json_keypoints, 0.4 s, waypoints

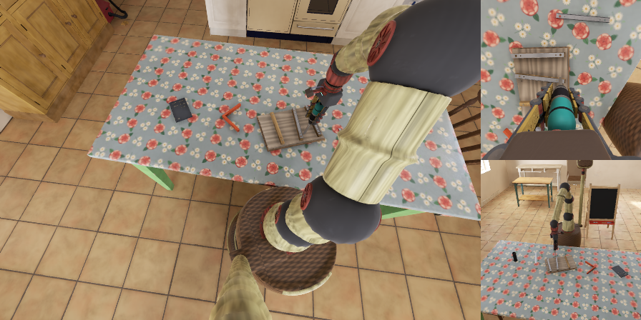R 410 -296 947, 0 0 -100, -100 7 0, 34. Base. Camera 31 170 1623, 38 -13 -91, -31 -95 0
{"arm": {"points": [410.2, -295.9, 1066.6, 437.1, -298.0, 946.7, 383.6, -294.2, 946.6]}, "base": [0.0, 0.0, 0.000]}

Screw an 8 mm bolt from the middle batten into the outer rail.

{"arm": {"points": [414.1, -360.3, 1070.5, 424.1, -361.4, 950.5, 404.2, -360.0, 950.5]}, "base": [-0.1, -0.1, 0.000]}
